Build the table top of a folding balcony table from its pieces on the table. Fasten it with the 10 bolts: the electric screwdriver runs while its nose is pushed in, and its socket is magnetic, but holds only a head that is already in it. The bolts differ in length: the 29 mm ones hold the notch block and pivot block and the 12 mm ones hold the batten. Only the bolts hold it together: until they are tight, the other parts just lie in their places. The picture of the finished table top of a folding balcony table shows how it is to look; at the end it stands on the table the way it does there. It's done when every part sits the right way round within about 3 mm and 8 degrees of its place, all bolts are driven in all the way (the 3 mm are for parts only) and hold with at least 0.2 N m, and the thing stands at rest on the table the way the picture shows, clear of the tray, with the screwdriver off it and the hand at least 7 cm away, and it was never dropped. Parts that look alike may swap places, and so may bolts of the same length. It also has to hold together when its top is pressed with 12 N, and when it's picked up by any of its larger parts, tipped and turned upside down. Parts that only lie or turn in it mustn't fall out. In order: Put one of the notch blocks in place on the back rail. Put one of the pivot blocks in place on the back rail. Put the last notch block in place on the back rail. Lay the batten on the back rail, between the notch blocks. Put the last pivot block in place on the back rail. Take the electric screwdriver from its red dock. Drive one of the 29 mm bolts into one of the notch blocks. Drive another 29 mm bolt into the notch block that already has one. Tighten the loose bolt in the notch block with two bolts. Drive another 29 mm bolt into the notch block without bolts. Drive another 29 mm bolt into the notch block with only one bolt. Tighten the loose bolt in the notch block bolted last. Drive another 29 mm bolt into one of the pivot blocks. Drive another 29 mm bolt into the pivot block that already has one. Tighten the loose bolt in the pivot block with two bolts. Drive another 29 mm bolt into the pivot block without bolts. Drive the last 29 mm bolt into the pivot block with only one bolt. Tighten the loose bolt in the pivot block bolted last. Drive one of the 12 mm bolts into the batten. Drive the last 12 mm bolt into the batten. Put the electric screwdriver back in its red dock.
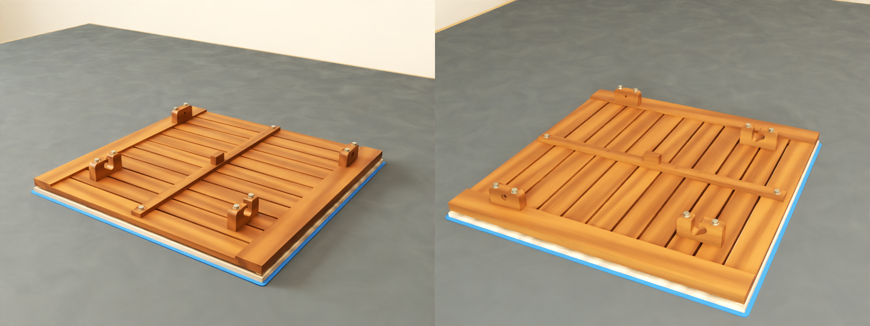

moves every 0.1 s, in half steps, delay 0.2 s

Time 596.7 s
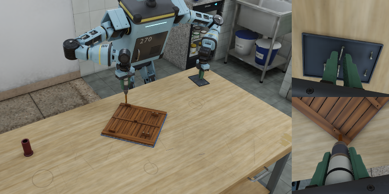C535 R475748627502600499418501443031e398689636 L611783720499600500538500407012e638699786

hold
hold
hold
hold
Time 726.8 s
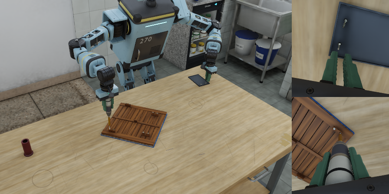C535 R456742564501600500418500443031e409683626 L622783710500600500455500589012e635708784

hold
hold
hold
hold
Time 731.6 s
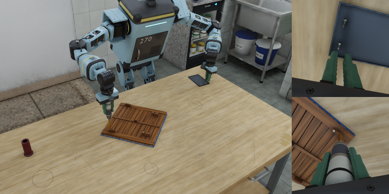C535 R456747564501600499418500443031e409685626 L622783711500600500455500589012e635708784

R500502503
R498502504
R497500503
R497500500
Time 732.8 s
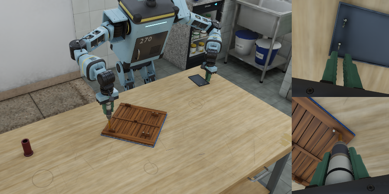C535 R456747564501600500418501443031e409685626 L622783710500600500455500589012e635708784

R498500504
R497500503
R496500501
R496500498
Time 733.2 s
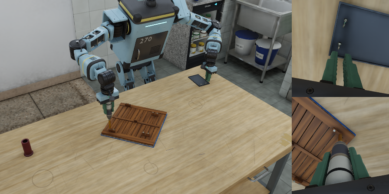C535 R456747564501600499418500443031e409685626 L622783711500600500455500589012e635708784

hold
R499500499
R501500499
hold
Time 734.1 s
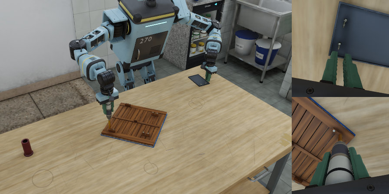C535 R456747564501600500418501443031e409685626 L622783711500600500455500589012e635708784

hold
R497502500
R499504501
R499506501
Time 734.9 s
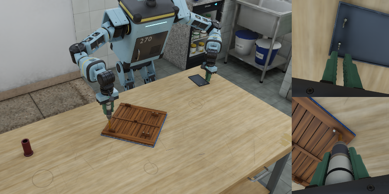C535 R456748564501600499418501443031e409691627 L622783711500600500455500589012e635708784

R499508501
hold
hold
hold
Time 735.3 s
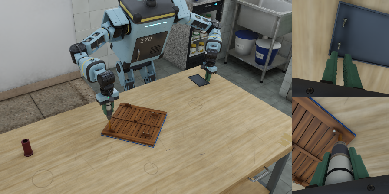C535 R456748564501600499418501443031e409691627 L622783711500600500455500589012e635708784

hold
hold
R499508501
hold
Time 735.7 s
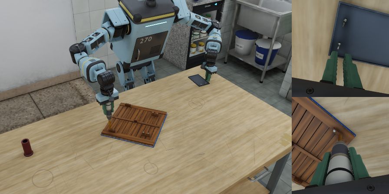C535 R456748564502600499418501443031e409691627 L622783711500600500455500589012e635708784

hold
hold
hold
hold
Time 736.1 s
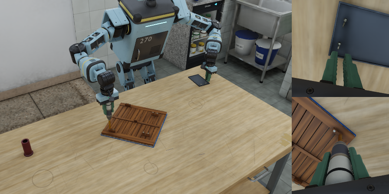C535 R456749564501600499418501443031e409691627 L622783711500600500455500589012e635708784

hold
hold
hold
R499508501
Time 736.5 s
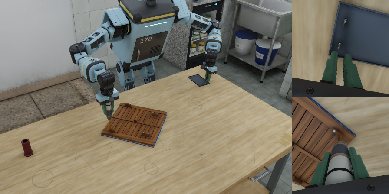C535 R456749564501600499418501443031e409691627 L622783711500600500455500589012e635708784

R499510501
R499512501
hold
hold
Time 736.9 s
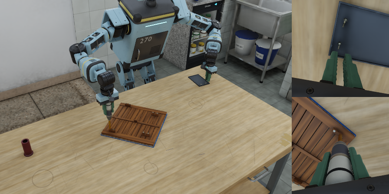C535 R456749564501600499418501443031e409691627 L622783711500600500455500589012e635708784

hold
R499510501
hold
hold
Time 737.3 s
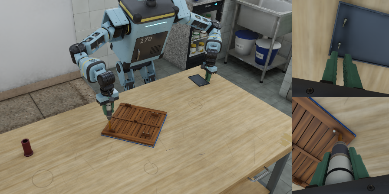C535 R456749564501600499418501443031e409691627 L622783711500600500455500589012e635708784

R497510500
hold
R500510500
R500510500
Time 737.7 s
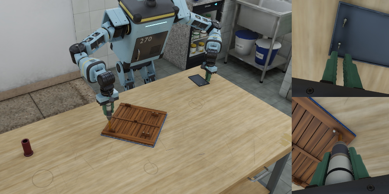C535 R456749564502600499418501443031e409691627 L622783711500600500455500589012e635708784

hold
hold
hold
hold
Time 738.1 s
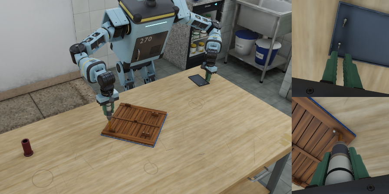C535 R456750564501600499418501443031e409691627 L622783711500600500455500589012e635708784

hold
R499510501
hold
hold
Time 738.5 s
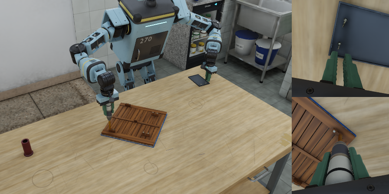C535 R456750564501600499418501443031e409691627 L622783711500600500455500589012e635708784

hold
hold
hold
hold
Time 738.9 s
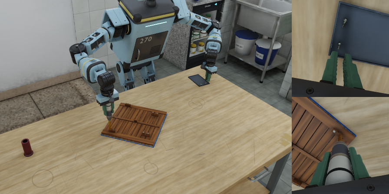C535 R456750564501600499418501443031e409691627 L622783711500600500455500589012e635708784

hold
hold
hold
hold
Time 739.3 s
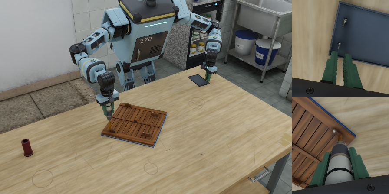C535 R456750564501600499418501443031e409691627 L622783711500600500455500589012e635708784

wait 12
L499502499
L497504497500498500500
L495504497
L496504496500498500500
L496506496
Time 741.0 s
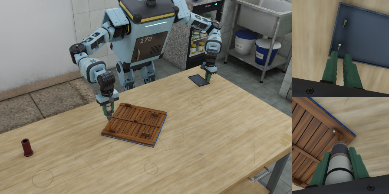C535 R456750564501600499418501443031e409691627 L621783710500600500454500589012e635709784

L497506497500498500500
L497506497
L499506499
L499506499
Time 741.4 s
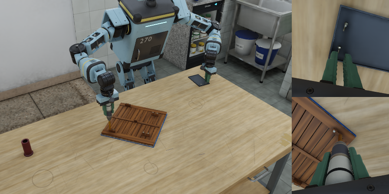C535 R456750564501600499418501443031e409691627 L621784710500600500453500588012e635710783

L499506499
L499506499
L499504499
L500504500
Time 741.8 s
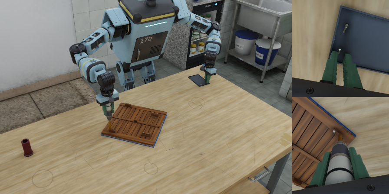C535 R456750564501600499418501443031e409691627 L620786710500600500453500588012e635710783

L500504500
L500506500
L500506500
R500500500500500500500 L500500500
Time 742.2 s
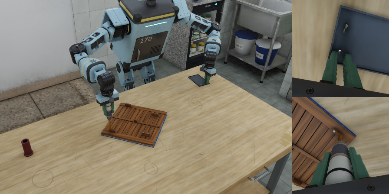C535 R456750564501600499418501443031e409691627 L620787710500600500453500588012e635711783

hold
hold
hold
hold
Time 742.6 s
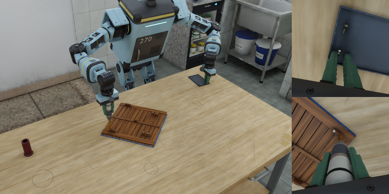C535 R456749564501600499418501443031e409691627 L620787710500600500453500588012e635711783

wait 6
R499510499
R500512497
hold
hold
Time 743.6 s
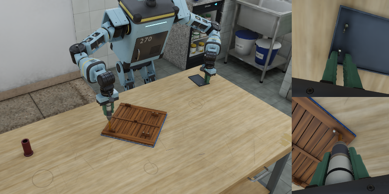C535 R456750564501600500418501442031e409692627 L620787710500600500453500588012e635711783

L500500497
R500508500
hold
hold
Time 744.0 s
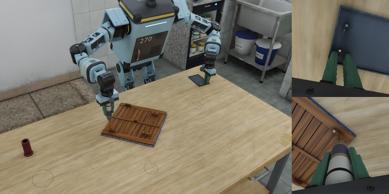C535 R456750564501600499418501443031e409692627 L621787710500600500453500588012e635711782

hold
hold
hold
hold
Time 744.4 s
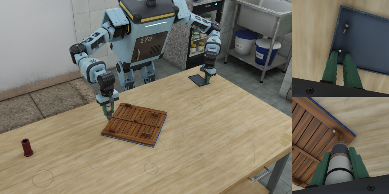C535 R456750564501600499418501443031e409692627 L621787709500600500453500588012e635711782

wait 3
L500500500500500500488
L499502499
R501504499
R501502499
R501498499
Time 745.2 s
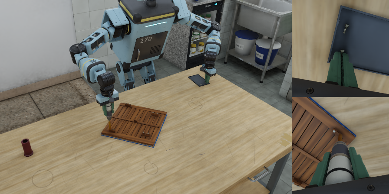C535 R456750564501600499418501443031e409691627 L620787709500600500453500588002e635711782

R501494499
R501492499
R501486499
R501482499
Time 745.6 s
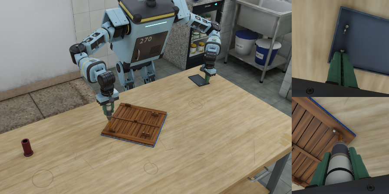C535 R456749564501600500418501443031e409691627 L620787709500600500453500588002e635711782

R501484499
R500490500
R501492501
hold
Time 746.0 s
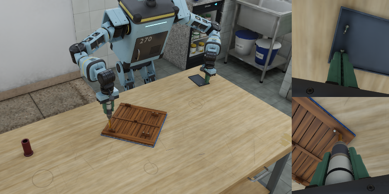C535 R456746564501600499418501443031e409691627 L620787709500600500453500588002e635711782

hold
R500498500
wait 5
R501498499
R506498497
R509500498
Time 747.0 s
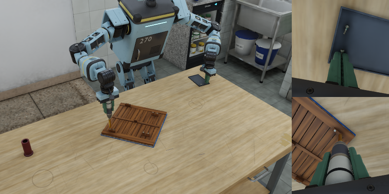C535 R456746564501600499418501443031e409690627 L620787709500600500453500588002e635711782

R510500499
R510500499
R510500496
R510502496
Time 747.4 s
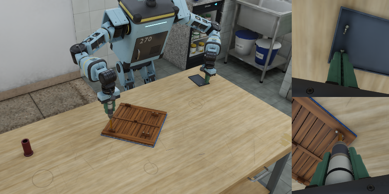C535 R458746563501600499418501443031e411691626 L620787709500600500453500588002e635711782

R510502496
R510502496
R507502496
R506504497
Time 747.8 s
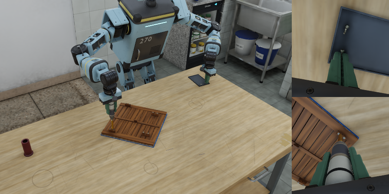C535 R461747562501600499418501443031e413692625 L620787709500600500453500588002e635711782

R504502502
hold
R500498503
R498498504
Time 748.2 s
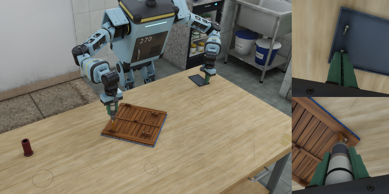C535 R461748563501600499418501443031e413692625 L620787709500600500453500588002e635711782

R497500503
hold
R499500499
R500500497
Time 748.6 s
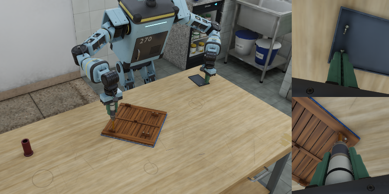C535 R461748563501600499418501443031e413692625 L620787709500600500453500588002e635711782

R502500496
hold
R501502499
R503504500
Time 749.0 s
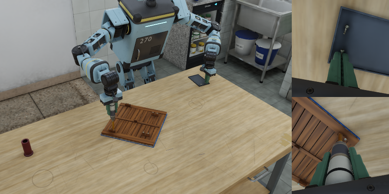C535 R461748562501600499418501443031e413692625 L620787709500600500453500588002e635711782

hold
R500506500
R500508500
R500508500
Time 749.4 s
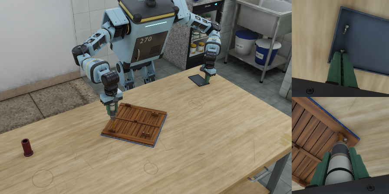C535 R461748562501600499418500443031e414692625 L620787709500600500453500588002e635711782

R500508500
R500510500
R500510500
R500510500
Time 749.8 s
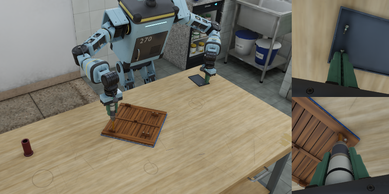C535 R461748562501600499418500443031e413692625 L620787709500600500453500588002e635711782

R501512499
R501514499
hold
hold
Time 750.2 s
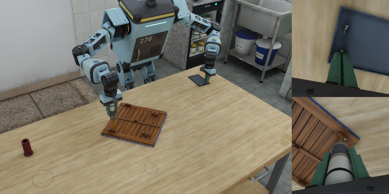C535 R461749563501600500418501443031e414693625 L620787709500600500453500588002e635711782

R499514501
R503500497 L499500499
R502500496
hold
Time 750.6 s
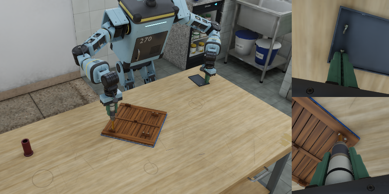C535 R461748562502600500418501443031e414693625 L620787710500600500453500588002e635711782

L501500499
hold
hold
hold
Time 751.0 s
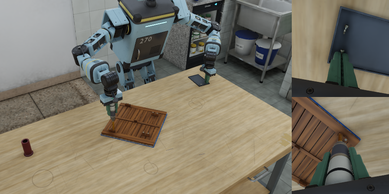C535 R461748562502600499418501443031e413693625 L620787709500600500453500588002e635711782

hold
hold
hold
R499500501
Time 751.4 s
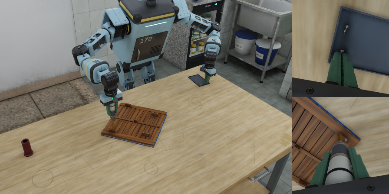C535 R461748562502600499418501443031e413693625 L620787709500600500453500588002e635711782

R499496501
R499492501
R500488503
R500486503
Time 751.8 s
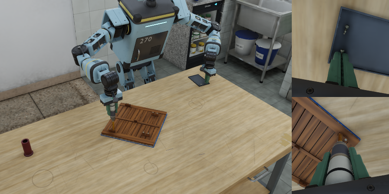C535 R461748562502600499418501443031e413692625 L620787709500600500453500588002e635711782

hold
hold
hold
hold
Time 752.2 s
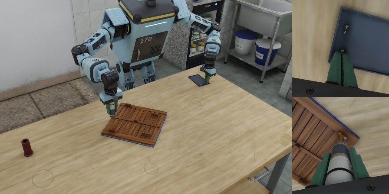C535 R461747563501600499418501443031e413692625 L620787709500600500453500588002e635711782

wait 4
R501498499
R503500497
R504504496
R504504499
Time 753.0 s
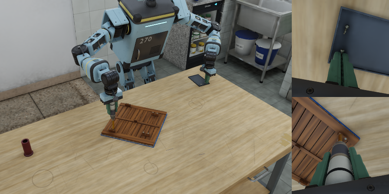C535 R461747562501600499418501443031e413692625 L620787709500600500453500588002e635711782

hold
R500498506
R497498505
R496498504
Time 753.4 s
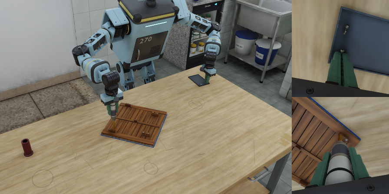C535 R462747563501600499418501443031e413692625 L620787709500600500453500588002e635711782

R494500500
hold
R499500496
R502500496
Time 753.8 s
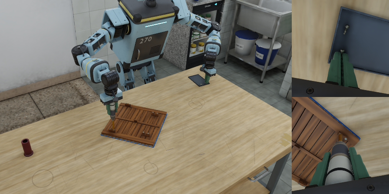C535 R461748563501600499418501443031e413692625 L620787709500600500453500588002e635711782

R503500497
R504500499
R504500502
R503498503
